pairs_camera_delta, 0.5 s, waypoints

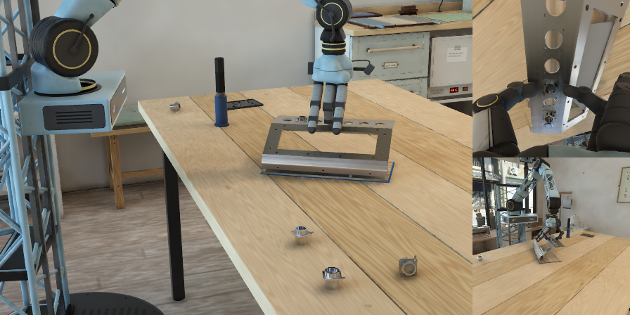R 249 -95 1803, 2 95 30, -29 30 -91, 41, tips 0 -34 158, 30 123 159, 0 30 160, -30 122 159. Camera 579, -3 -95 -31

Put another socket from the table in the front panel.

position x=+0 y=-10 z=-3 rotation rx=+0.1 ry=+0.0 rz=+0.0 grip=+1 thumb thumb_x=+0 thumb_y=+0 thumb_z=+0 index index_x=+0 index_y=+3 index_z=-2 middle middle_x=+0 middle_y=+0 middle_z=+0 ring ring_x=+0 ring_y=+3 ring_z=-2
